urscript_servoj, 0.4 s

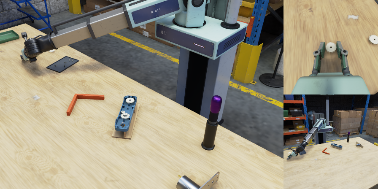R joints 39 74 158 160 -59 -58 -92, 598 -651 21, -15 -81 -57, -98 18 0, 35. Torso joints 640. Base. Camera 1170 742 753, -59 -56 -58, -69 73 0
servoj([0.6746, 1.2863, 0.158, 0.160, -1.0235, -1.0145, -1.6088])
rq_move(163)
set_torso([0.640])
set_base([0.000, 0.000, 0.0000])

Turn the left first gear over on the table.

servoj([0.6968, 1.3178, 0.159, 0.160, -0.8693, -1.0218, -1.7193])
rq_move(173)
